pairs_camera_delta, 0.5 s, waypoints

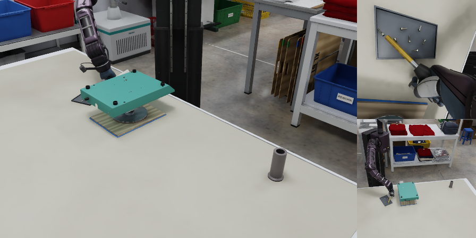R -271 -97 1479, 47 88 -12, -9 19 98, 0, tips 29 54 86, 17 31 58, 5 29 58, -8 26 55, -18 25 53. Base. Camera 705, 1 -86 -51

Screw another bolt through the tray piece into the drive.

position x=+0 y=+4 z=+5 rotation rx=+8.9 ry=-3.2 rz=+0.4 thumb thumb_x=-1 thumb_y=+3 thumb_z=-1 index index_x=+0 index_y=+8 index_z=-11 middle middle_x=+0 middle_y=+9 middle_z=-11 ring ring_x=-1 ring_y=+11 ring_z=-11 little little_x=-1 little_y=+10 little_z=-16 | base forward=+0 left=+0 turn_left=+0.0
